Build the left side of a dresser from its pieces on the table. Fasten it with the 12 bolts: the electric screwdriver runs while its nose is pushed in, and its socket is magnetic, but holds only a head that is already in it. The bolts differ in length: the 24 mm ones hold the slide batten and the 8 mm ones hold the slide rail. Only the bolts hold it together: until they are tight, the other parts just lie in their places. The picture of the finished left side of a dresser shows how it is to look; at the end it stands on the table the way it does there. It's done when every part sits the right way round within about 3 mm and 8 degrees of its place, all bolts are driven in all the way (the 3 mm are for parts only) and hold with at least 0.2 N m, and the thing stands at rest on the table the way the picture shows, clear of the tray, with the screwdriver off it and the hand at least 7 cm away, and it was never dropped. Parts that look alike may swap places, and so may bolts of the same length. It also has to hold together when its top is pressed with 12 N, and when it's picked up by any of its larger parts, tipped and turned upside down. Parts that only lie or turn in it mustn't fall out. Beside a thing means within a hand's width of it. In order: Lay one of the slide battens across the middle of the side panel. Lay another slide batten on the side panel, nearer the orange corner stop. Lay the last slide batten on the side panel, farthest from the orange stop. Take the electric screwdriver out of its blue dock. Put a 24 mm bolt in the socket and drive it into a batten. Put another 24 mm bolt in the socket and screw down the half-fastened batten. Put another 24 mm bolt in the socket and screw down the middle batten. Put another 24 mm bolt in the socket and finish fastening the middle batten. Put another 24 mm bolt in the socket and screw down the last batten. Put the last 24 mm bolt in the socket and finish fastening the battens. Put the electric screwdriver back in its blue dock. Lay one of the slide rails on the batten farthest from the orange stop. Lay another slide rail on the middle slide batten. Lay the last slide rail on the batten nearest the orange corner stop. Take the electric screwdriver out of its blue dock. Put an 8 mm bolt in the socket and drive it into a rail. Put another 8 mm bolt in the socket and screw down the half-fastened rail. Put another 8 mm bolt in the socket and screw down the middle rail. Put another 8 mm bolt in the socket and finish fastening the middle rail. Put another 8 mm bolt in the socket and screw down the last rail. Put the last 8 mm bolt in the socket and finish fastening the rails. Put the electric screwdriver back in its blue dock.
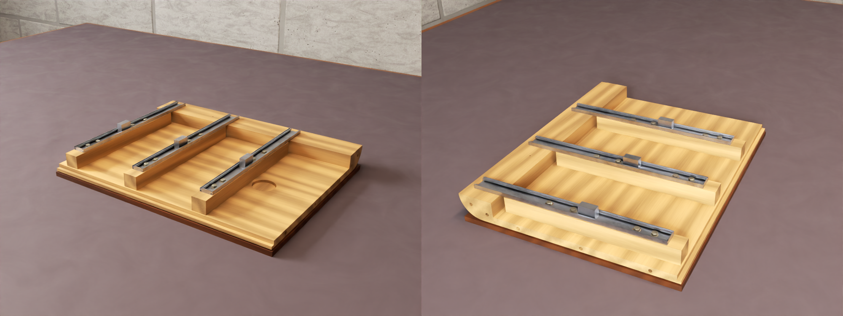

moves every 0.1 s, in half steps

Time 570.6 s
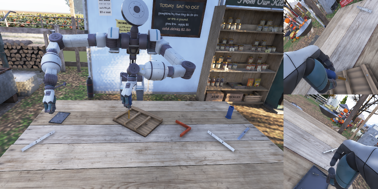C525 R351666510506599487509487401000t524545633i527572635m508555593e319560639 L490644514518598504533490594021t521469653i533426654m509428655e600591571

R502460501496502500500
R499462502
R499468502
R502476501498500499500
R502484501
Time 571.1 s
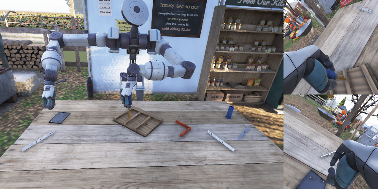C525 R352657510506599484508484402000t524545633i527572635m508555593e318558643 L490644514518598504533490594021t521469653i533426654m509428655e600591571

R502490501
R500494500
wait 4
Lt502471491
hold
hold
R502498501
